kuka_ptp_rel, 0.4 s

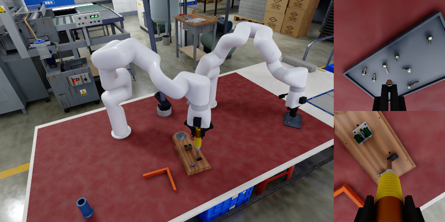R joints 17 11 21 107 -5 63 80, 482 -25 214, 1 0 -100, 65 76 1, 34. L joints -12 25 -30 120 36 36 111, 471 672 66, 20 -1 -98, 0 100 -1, 2. Camera 1057 -404 858, -74 30 -60, 41 91 -6

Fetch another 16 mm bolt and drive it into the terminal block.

R: GRIP(20.7)
L: PTP_REL {A1 -0.14, A2 -3.06, A3 3.25, A4 2.54, A5 -1.97, A6 1.90, A7 -12.33}
L: GRIP(0.0)
